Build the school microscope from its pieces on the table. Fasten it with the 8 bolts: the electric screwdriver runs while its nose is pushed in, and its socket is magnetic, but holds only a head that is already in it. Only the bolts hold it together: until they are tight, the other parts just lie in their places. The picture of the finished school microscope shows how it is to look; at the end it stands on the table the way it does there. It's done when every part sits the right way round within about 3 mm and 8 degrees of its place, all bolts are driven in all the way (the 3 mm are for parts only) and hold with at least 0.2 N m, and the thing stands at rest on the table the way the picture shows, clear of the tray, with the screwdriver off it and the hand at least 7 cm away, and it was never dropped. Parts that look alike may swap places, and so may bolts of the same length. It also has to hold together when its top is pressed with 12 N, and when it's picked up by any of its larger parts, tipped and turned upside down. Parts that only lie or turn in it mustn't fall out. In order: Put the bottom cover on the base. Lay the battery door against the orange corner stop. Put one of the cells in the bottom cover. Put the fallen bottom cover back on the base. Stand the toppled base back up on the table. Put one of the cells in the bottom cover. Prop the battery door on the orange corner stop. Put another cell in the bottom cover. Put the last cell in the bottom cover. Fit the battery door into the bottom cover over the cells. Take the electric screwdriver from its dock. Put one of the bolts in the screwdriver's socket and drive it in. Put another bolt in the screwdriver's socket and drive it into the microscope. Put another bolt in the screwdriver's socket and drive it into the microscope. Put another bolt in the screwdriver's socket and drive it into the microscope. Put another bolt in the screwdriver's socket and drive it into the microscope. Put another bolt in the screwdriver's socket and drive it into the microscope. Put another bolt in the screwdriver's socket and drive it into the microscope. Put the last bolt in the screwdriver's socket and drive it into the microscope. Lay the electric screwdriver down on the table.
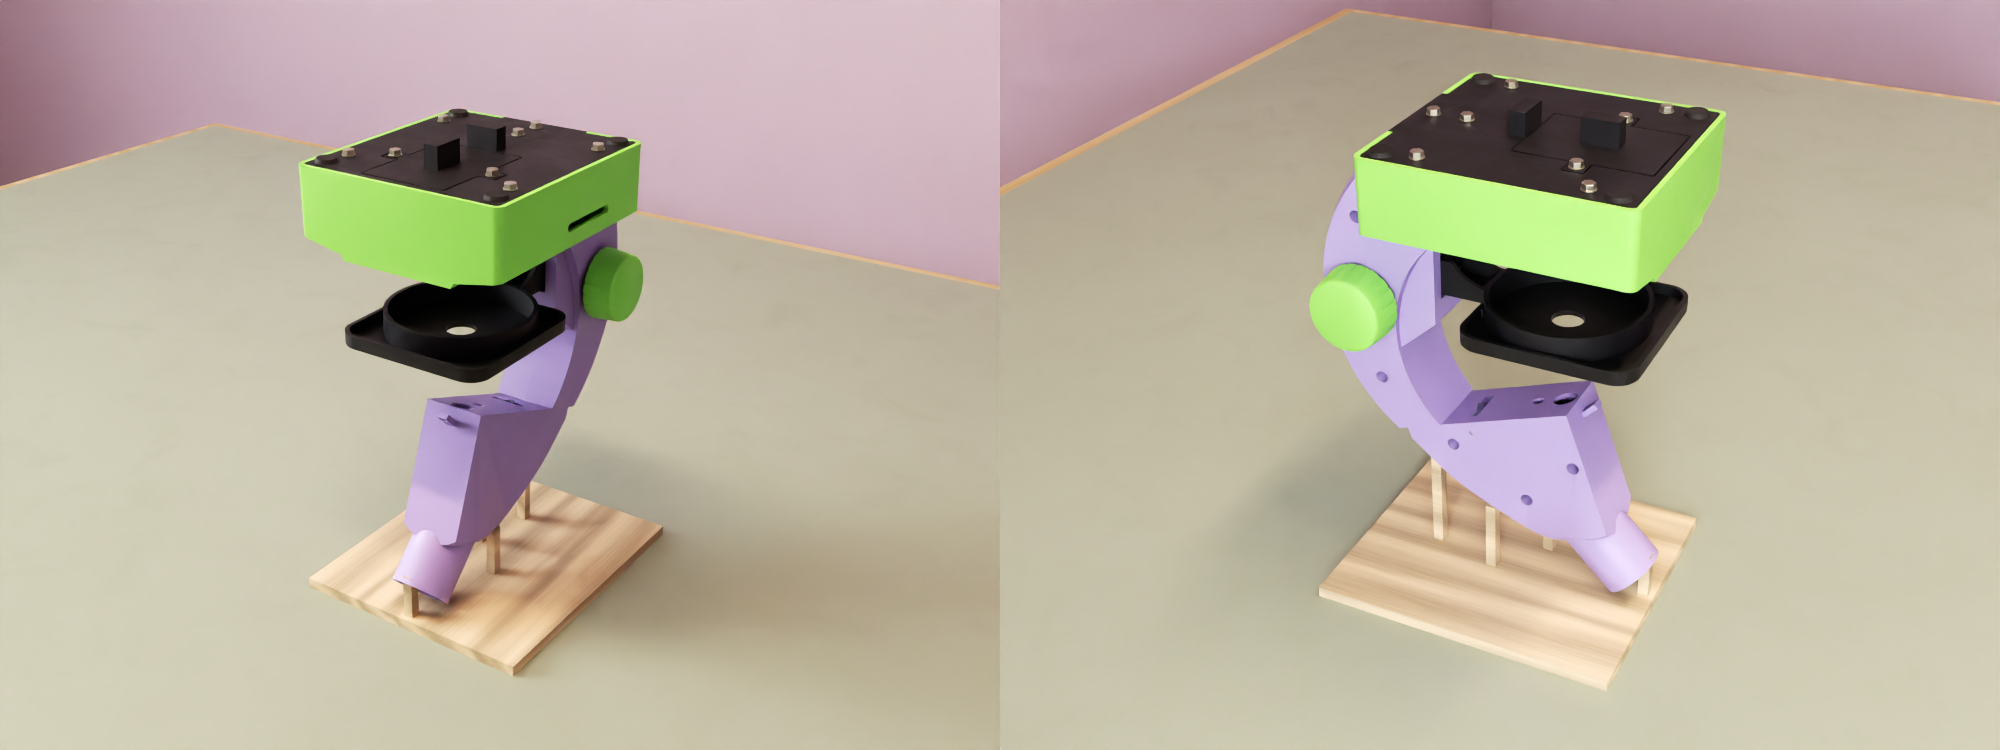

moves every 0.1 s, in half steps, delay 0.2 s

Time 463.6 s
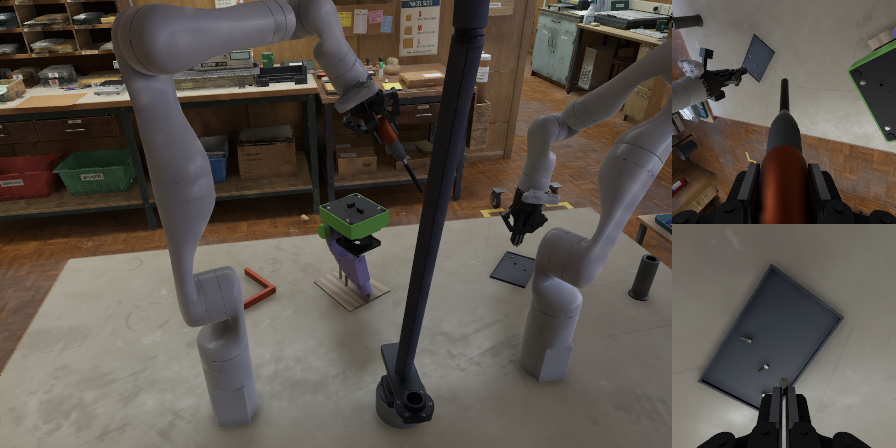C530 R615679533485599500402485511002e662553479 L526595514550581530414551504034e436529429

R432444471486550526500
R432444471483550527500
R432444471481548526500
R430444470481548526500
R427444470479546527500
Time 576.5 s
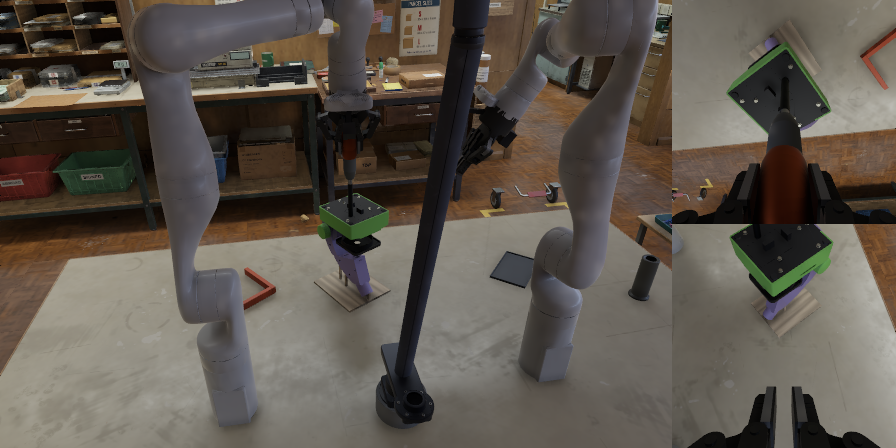C530 R569617512447585502504500600011e596529436 L504599504501594533400501500034e438529434

L487476502500502504500
L460492506493506512500
L434518513490510519500
L417544515486514522500
L409562513484516526500
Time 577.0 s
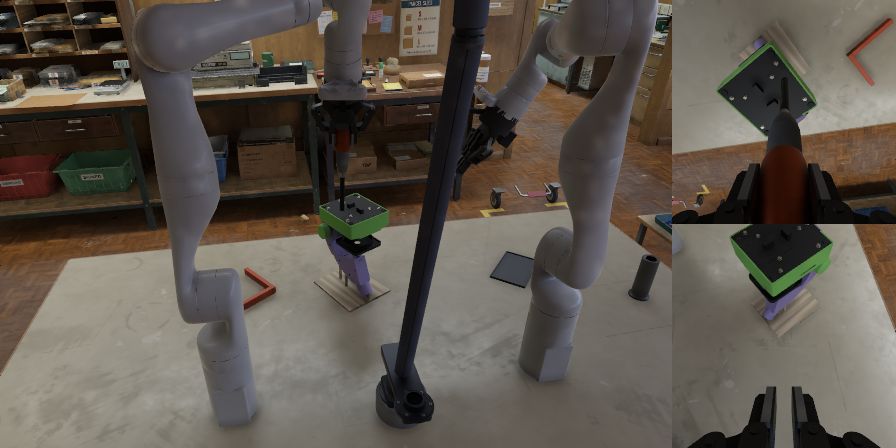C530 R569617512447585502504500600011e596529436 L497597506495595529400494505034e437530436

L408564512484516526500
L409562509482516525500
L409562509482514525500
L403564507481514524500
L404562501479516523500
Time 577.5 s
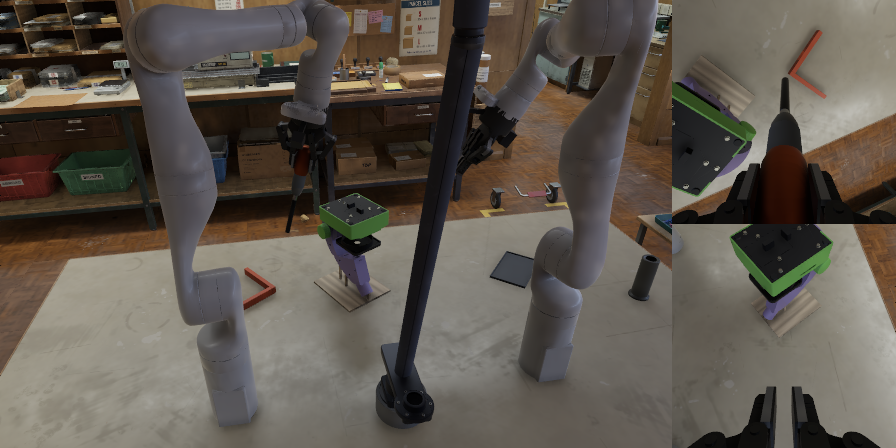C530 R569617512447585502504500600011e596529436 L472614509477596516406474522034e434531442

L404566497479516523500
L407568491479514523500
L410566486478514520500
L412566483478514520500
L413566481476514519500
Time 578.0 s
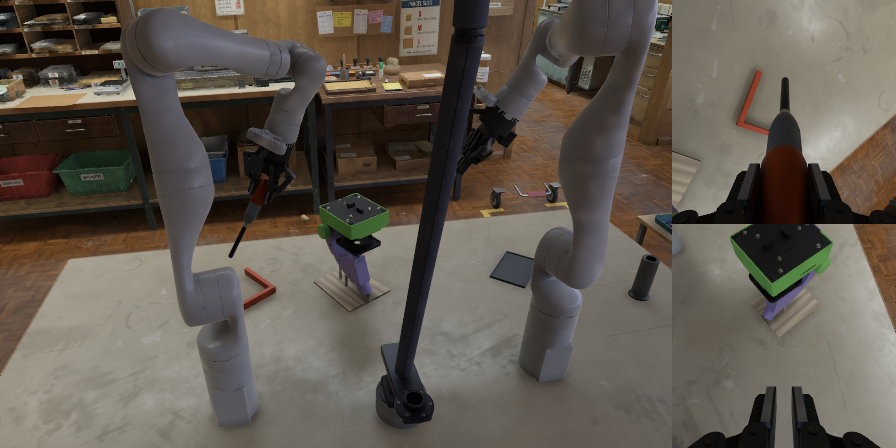C530 R569617512447585502504500600011e596529436 L446632508459591502417462542034e428534451

L415564482476514519500
L415562480475512518500
L416564476475512518500
L415566473473512517500
L417566469473512517500
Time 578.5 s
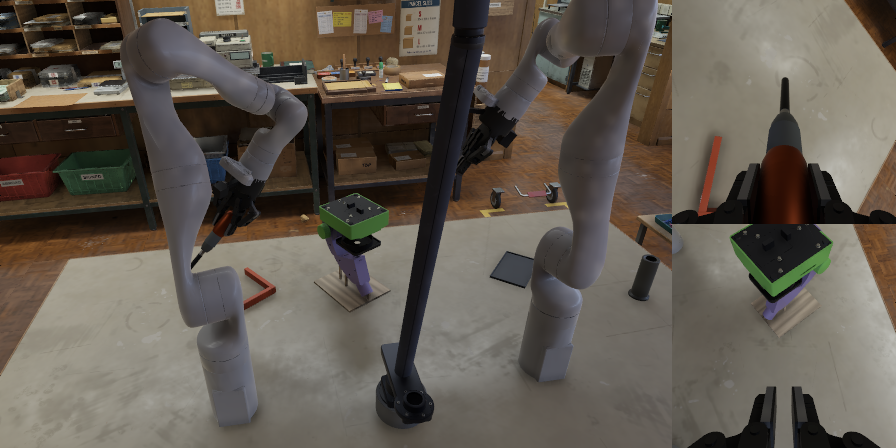C530 R569617512447585502504500600011e596529436 L423651502444582488430461560034e422541465

L416564467471512516500
L414564466472512515500
L415564459472510515500
L419562452472510515500
L422560450470508514500
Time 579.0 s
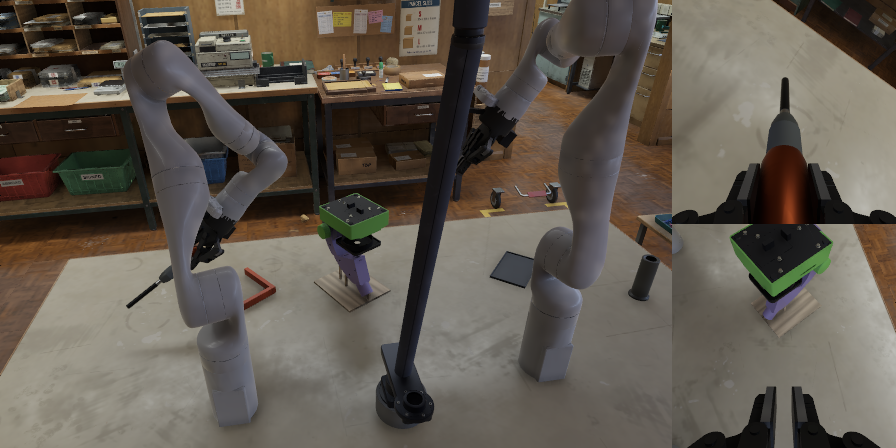C530 R569617512447585502504500600011e596529436 L399669493431568474442471576034e414554483

L423560448470508514500
L430562454471506512500
L441562462472506510500e471596564
L456558472475504509500
L471552482480504508500
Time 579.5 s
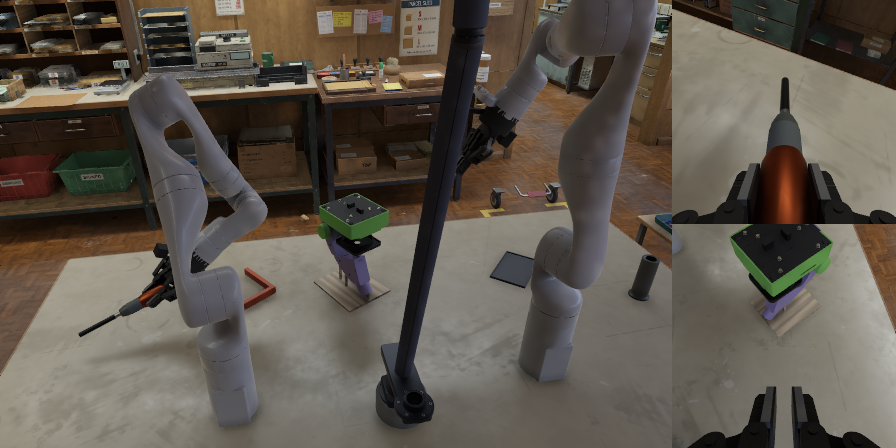C530 R569617512447585502504500600011e596529436 L380686480423552462450488586034e405575499

L486544492486502506500
L494536499488502505500
L497530501491502504500
L497524501494500503500
L500516500495500502500
